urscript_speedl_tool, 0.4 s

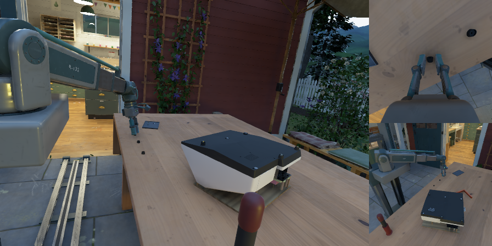R -230 377 1113, 21 98 -4, -17 0 -99, 23. Base. Camera 1163, 3 26 96, 100 -10 0

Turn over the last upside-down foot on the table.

speedl(in_tool([-0.006, 0.001, 0.000, 0.01, 0.66, 0.00]), a=5)
rq_move(194)
set_base([0.000, 0.000, 0.000])
